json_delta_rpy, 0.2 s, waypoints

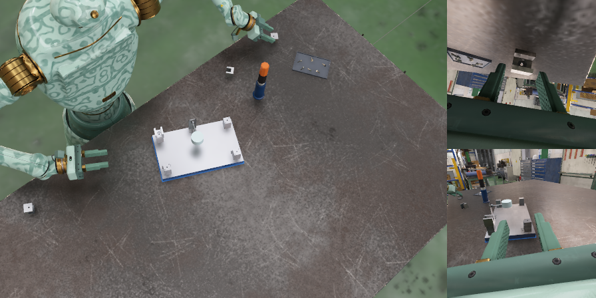R 380 -171 172, 51 86 -3, 85 -50 17, 40. L 297 712 40, 47 64 -61, -80 60 0, 48. Base. Camera 1123 -407 1795, -29 32 -90, 66 75 6

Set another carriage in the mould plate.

{"right": {"position": {"x": 0.1, "y": 0.1, "z": 0.0}}, "left": {"position": {"x": 7.2, "y": 10.1, "z": -8.4}, "rotation": {"roll": 0.0, "pitch": 0.0, "yaw": -0.1}}}
